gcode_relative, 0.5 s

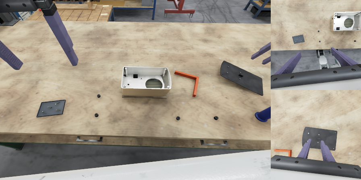R 529 -616 918, 30 -3 -95, -57 -81 -16, 40. L 394 195 1085, 1 -1 -100, 0 -100 1, 128. Base. Head -5 55. Camera 142 -7 1289, 58 -5 -82, -9 -100 0

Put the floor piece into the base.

T1 G91 G1 X14.3 Y-20.7 Z-75.8 A-0.3 B0.3 C0.1 S39.8
